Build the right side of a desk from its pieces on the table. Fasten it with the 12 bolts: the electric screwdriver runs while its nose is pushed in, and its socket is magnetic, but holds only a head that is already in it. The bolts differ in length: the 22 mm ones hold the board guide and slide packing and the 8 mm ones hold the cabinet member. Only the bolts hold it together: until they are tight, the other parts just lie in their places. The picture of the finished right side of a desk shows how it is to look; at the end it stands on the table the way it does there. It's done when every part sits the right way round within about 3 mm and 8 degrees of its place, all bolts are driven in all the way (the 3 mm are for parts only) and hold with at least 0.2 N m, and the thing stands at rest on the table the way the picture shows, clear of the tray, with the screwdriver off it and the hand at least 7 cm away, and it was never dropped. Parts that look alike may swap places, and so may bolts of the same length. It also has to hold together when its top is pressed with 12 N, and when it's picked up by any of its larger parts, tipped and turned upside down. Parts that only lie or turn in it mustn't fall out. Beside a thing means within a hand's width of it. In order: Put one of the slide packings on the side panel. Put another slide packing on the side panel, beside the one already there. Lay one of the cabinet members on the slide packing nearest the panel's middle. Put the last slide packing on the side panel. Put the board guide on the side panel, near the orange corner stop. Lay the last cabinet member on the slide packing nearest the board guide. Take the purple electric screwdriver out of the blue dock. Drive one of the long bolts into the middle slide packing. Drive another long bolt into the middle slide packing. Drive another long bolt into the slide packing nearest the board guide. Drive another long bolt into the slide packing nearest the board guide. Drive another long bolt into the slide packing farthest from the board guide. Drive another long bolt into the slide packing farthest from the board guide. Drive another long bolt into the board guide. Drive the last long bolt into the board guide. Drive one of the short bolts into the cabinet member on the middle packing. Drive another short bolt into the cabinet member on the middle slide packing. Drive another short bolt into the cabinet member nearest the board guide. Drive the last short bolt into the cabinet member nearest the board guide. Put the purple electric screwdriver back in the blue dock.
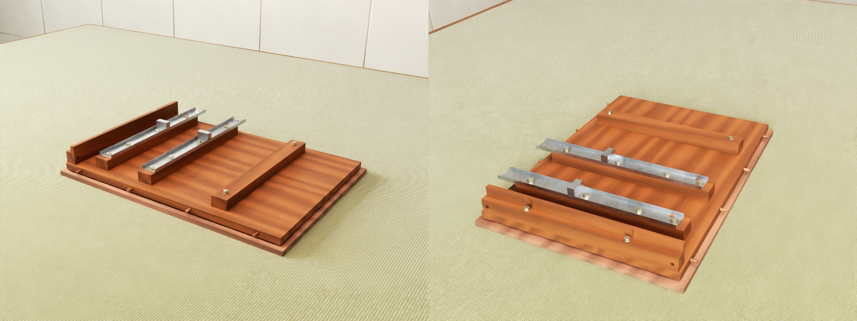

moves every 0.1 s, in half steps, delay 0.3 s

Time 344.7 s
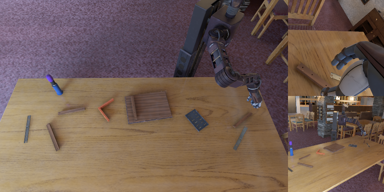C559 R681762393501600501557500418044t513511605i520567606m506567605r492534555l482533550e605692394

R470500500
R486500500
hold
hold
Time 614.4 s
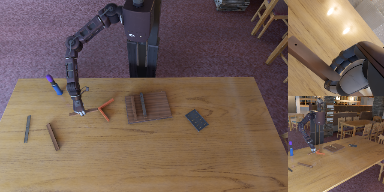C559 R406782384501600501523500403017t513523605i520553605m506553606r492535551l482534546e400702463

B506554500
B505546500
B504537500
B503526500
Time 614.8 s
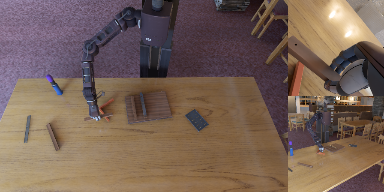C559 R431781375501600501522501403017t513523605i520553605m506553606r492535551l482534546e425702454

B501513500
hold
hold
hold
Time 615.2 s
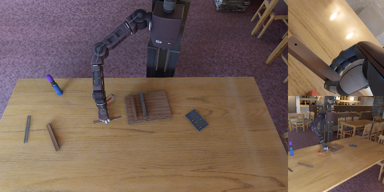C559 R443781371500600501522501403017t513523605i520553605m506553606r492535551l482534546e436702451

hold
hold
hold
hold
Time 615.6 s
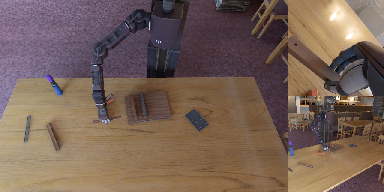C559 R442782372501600501522501403017t513523605i520553605m506553606r492535551l482534546e436702451

hold
hold
hold
hold
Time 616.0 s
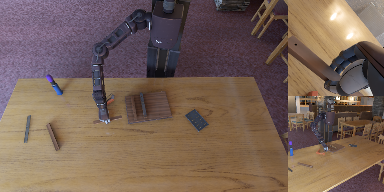C559 R442782372501600501522501403017t513523605i520553605m506553606r492535551l482534546e436702451

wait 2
R504498502
R510498504500496500500
R518498510500492500500
R534498515500482500500
R550498523500474500500
R566498529500468500500
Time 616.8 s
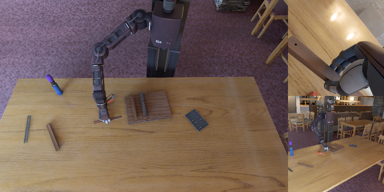C559 R444782372501600501525501403017t513523605i520553605m506553606r492535551l482534546e436702451

R574498531500464500500
R579498533500460500500
R579498533500460500500
R577498535500460500500
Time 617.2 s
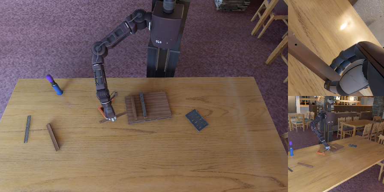C559 R455782377500600501543501410017t513523605i520553605m506553606r492535551l482534546e434702453

R577498535500460500500e502502496
R579498535500460498500
R579496533500460498500
R575498533500462500500
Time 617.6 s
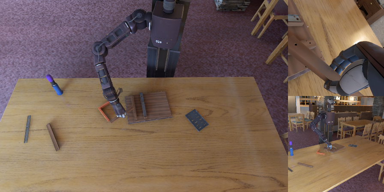C559 R469782384500600501566501425017t513523605i520553605m506553606r492535551l482534546e434703454

R572498531500462500500
R575500533502462500500
R577498533500462500500e518504480
R579498533500462500500
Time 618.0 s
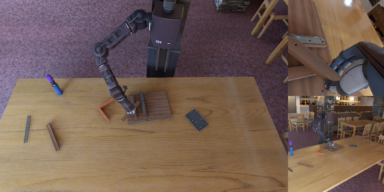C559 R484781390500600500584500445017t513523605i520553605m506553606r492535551l482534546e436704452

R576498531500460500500
R579500533502460500500
R577500533500460500500
R579500533500460500500
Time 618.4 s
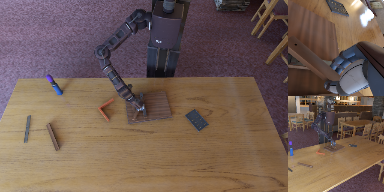C559 R499781396500600500595501469017t513523605i520553605m506553606r492535551l482534546e440706447

R579500533500462500500e535508465
R570498531500466500500t501507499
R558498527500470500500
R540498519500478500500
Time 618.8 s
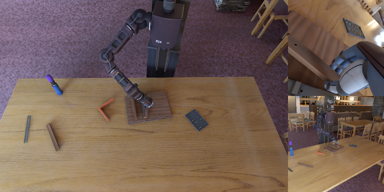C559 R513782403499600500600501495017t513523605i520553605m506553606r492535551l482534546e447708442

R526500512502488500500m499496498
hold
R506500502500498500500
hold
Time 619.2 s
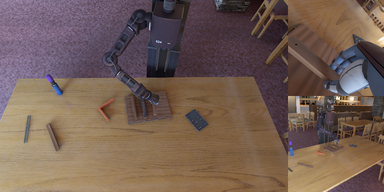C559 R522781407499600500599501511017t513524605i520553605m505553606r492535551l482534546e451709438

Rm500497499
hold
Rt500507498
hold
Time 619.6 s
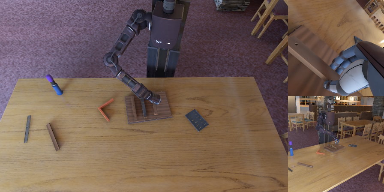C559 R522782407499600500599501512017t513523605i520553605m505552605r492535551l482534546e452709437

hold
hold
hold
hold
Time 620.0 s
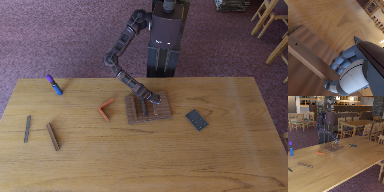C559 R522782407499600500599501512017t513524605i520553605m505552605r492535551l482534546e452709437

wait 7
Rt499507499
hold
hold
Rt500507498i500498500
hold
hold
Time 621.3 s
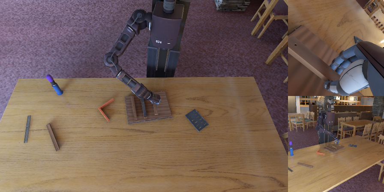C559 R522782407499600500599501512017t512523605i520553605m505553605r492535551l482534546e452709437

Ri499497499
hold
hold
hold
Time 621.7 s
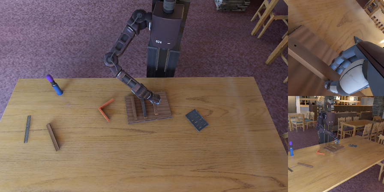C559 R522782407499600500599501512017t512524605i520553606m505553605r492535551l482534546e452709437

R504502502
R510508504500498500500
R518516508500494500500t501507499
R524524512500492502500
R524528512500492502500
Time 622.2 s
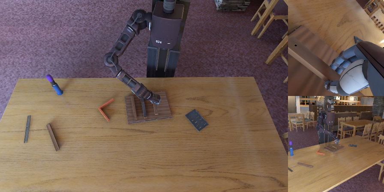C559 R523782407499600500599501512017t512524605i520553605m505553605r492535551l482534546e452710437

R522528510500492502500
R518526508
R514522506498496500500t500507498
R508516504
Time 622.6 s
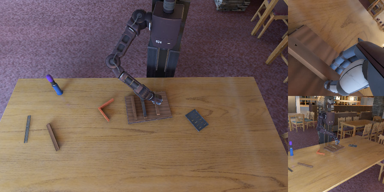C559 R527787409499600501599501517017t513524605i520553605m505553605r492535551l482534546e457713436

R504510502
hold
hold
hold
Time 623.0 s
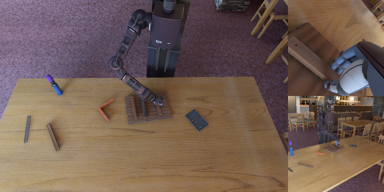C559 R529791410499600500598501519017t513524605i520553605m505553605r492535551l482534546e459716436

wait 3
R504500502500498502500
R504502502
R504504500
R502504500
R502504500
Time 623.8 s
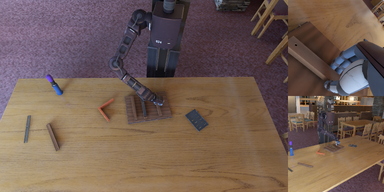C559 R529791410498600500598502520017t513524605i520553605m505553605r492535551l482534546e459716436

R502504500
R504504500
R502500500
hold
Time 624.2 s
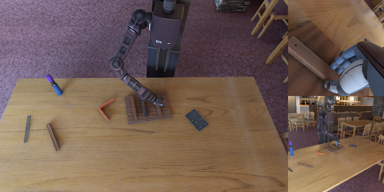C559 R529792409498600500598502520016t513524605i520553605m505553605r492535551l482534546e460716436

Rm500497499
R502500502
hold
hold
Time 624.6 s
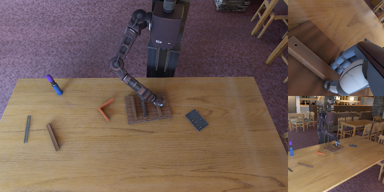C559 R529792409498600500598502520017t512524605i520553605m505553605r492535551l482534546e460716436

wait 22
R502498502
R502498502500502500500
hold
R502498500500504500500
R502500500
hold
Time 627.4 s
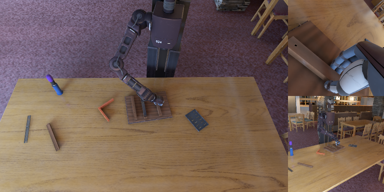C559 R529792410498600500598502519017t512524605i520553605m505553605r492535551l482534546e459716436

R502502502
hold
R502502504
hold
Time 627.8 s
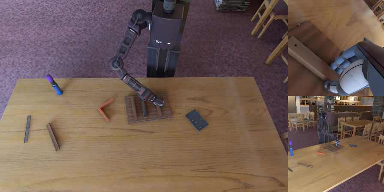C559 R529792410498600500598502518017t512524605i520553605m505553605r492535551l482534546e459716436

R502500500
R502500502t501507498
hold
hold
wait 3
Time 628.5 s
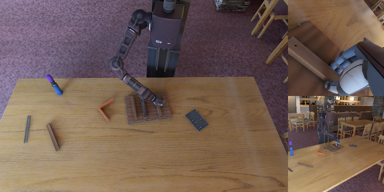C559 R529792410498600500598502518017t512524604i520553605m505553605r492535551l482534546e459717437

hold
hold
Rt502507498
hold
Rt502507499
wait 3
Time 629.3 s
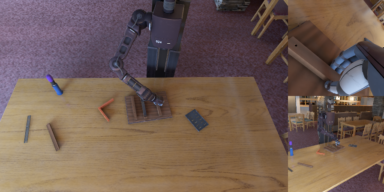C559 R529792410498600500598502518017t512524604i520553605m505553605r492535551l482534546e459717437

hold
hold
hold
hold
hold
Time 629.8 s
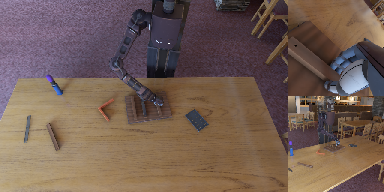C559 R529792410498600500598502518017t512524605i520553605m505553605r492535551l482534546e459717437

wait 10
R502498502500502500500
R502498502500504500500t503507498
R502500502
R502502502
hold
R504502502t502507499
R502502504
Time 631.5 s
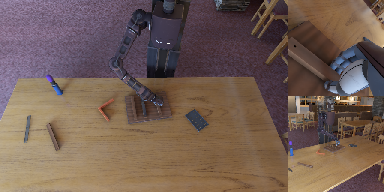C559 R529792410498600500599502516017t513524604i520553605m505553605r492535551l482534546e459717437

R502500502
R502500502
hold
hold
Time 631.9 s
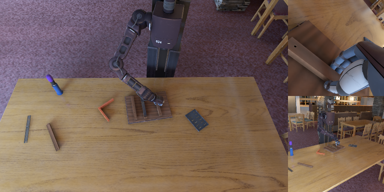C559 R529792410498600500599502516017t513523605i520553605m505553605r492535551l482534546e459717437

hold
hold
hold
hold
Rt501507498
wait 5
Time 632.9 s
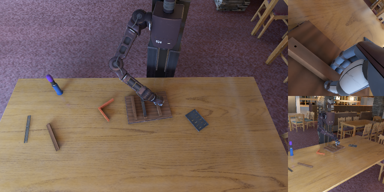C559 R529792410498600500599502516017t513523605i520553605m505553605r492535551l482534546e459717437

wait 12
R502498504
R502496504
hold
R502496502
R502496502500502500500
R502498502500504500500
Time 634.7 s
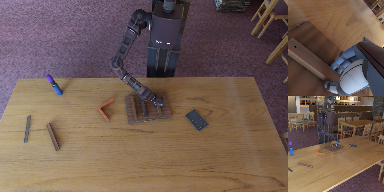C559 R529792410498600500599502516017t512523605i520553605m505553605r492535551l482534546e459716437

R502502502
R502504502
R502504502
R502504502
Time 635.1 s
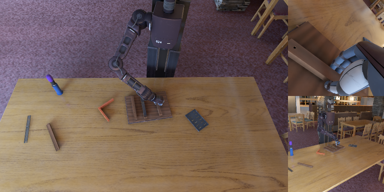C559 R529792410498600500599502515017t512523605i520553605m505553605r492535551l482534546e459716437

hold
R502500502
Rt502507499
hold
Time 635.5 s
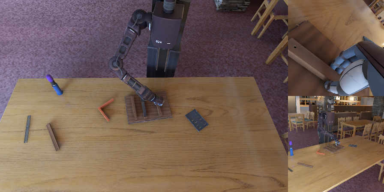C559 R529792410498600500599502515017t512523605i520552605m505553605r492535551l482534546e459717437

hold
hold
hold
hold
hold
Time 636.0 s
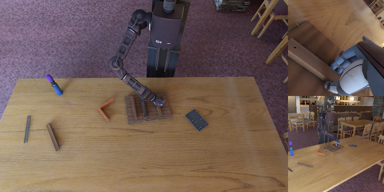C559 R529792410498600500599502515017t512523605i520552605m505553605r492535551l482534546e459717437

hold
Rt503507498
hold
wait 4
Rt502507499
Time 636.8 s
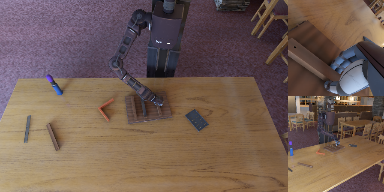C559 R529792410498600500599502515017t513523604i520552605m505553605r492535551l482534546e459717437

hold
hold
hold
hold
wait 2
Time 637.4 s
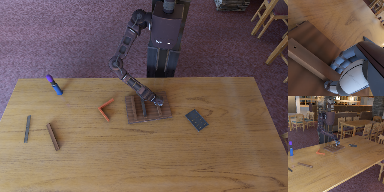C559 R529792410498600500599502515017t512523605i520552605m505553605r492535551l482534546e459717437

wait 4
R504500500
R504498500
R504494500
R502490500
R502490502
R502492502
R502496500500502502500
hold
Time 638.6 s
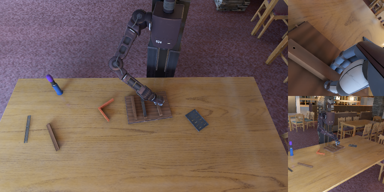C559 R529791410498600500599502515017t513523605i520553605m505553605r492535551l482534546e458716437

hold
Rt500507498
hold
hold
